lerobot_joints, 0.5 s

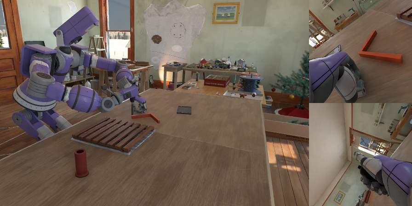R joints 108 58 -99 90 54 46 124, 591 -137 1010, -7 94 33, 99 3 11, 0, tips 67 95 79, 21 34 77, 5 29 63, -11 28 59. L joints 109 31 -96 101 35 -69 81, 579 46 758, 3 -1 -100, -100 5 -3, 0, tips 17 -36 107, 19 -58 107, 6 -43 74, -10 -40 66. Torso joints 321. Base. Camera 903 -1244 1237, -17 94 -29, 98 18 2
{"right_j1.pos": 107.9, "right_j2.pos": 58.3, "right_j3.pos": -98.8, "right_j4.pos": 89.9, "right_j5.pos": 53.6, "right_j6.pos": 45.8, "right_j7.pos": 124.4, "right_grip.pos": 0, "right_thumb_x.pos": 66.6, "right_thumb_y.pos": 94.9, "right_thumb_z.pos": 79.3, "right_index_x.pos": 20.9, "right_index_y.pos": 34.3, "right_index_z.pos": 76.7, "right_middle_x.pos": 5.5, "right_middle_y.pos": 29.0, "right_middle_z.pos": 63.3, "right_ring_x.pos": -11.0, "right_ring_y.pos": 27.7, "right_ring_z.pos": 59.2, "left_j1.pos": 108.6, "left_j2.pos": 30.7, "left_j3.pos": -96.1, "left_j4.pos": 101.0, "left_j5.pos": 35.5, "left_j6.pos": -68.7, "left_j7.pos": 80.9, "left_grip.pos": 0, "left_thumb_x.pos": 17.5, "left_thumb_y.pos": -36.0, "left_thumb_z.pos": 106.8, "left_index_x.pos": 18.7, "left_index_y.pos": -57.9, "left_index_z.pos": 107.4, "left_middle_x.pos": 6.4, "left_middle_y.pos": -43.4, "left_middle_z.pos": 74.0, "left_ring_x.pos": -9.9, "left_ring_y.pos": -40.2, "left_ring_z.pos": 66.0, "t1.pos": 321.4, "forward.pos": 0.0, "left.pos": 0.0, "turn_left.pos": 0.0}

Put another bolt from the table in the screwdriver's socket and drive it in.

{"right_j1.pos": 108.1, "right_j2.pos": 58.3, "right_j3.pos": -98.8, "right_j4.pos": 90.0, "right_j5.pos": 53.5, "right_j6.pos": 45.6, "right_j7.pos": 124.4, "right_grip.pos": 0, "right_thumb_x.pos": 63.7, "right_thumb_y.pos": 96.0, "right_thumb_z.pos": 79.3, "right_index_x.pos": 21.1, "right_index_y.pos": 34.3, "right_index_z.pos": 73.2, "right_middle_x.pos": 5.5, "right_middle_y.pos": 31.0, "right_middle_z.pos": 60.9, "right_ring_x.pos": -11.2, "right_ring_y.pos": 29.1, "right_ring_z.pos": 58.1, "left_j1.pos": 108.6, "left_j2.pos": 30.7, "left_j3.pos": -96.1, "left_j4.pos": 101.0, "left_j5.pos": 35.4, "left_j6.pos": -68.6, "left_j7.pos": 80.9, "left_grip.pos": 0, "left_thumb_x.pos": 17.5, "left_thumb_y.pos": -41.0, "left_thumb_z.pos": 105.8, "left_index_x.pos": 18.9, "left_index_y.pos": -52.6, "left_index_z.pos": 107.7, "left_middle_x.pos": 6.4, "left_middle_y.pos": -43.5, "left_middle_z.pos": 74.2, "left_ring_x.pos": -10.0, "left_ring_y.pos": -40.0, "left_ring_z.pos": 65.4, "t1.pos": 321.4, "forward.pos": 0.1, "left.pos": 0.2, "turn_left.pos": 0.0}
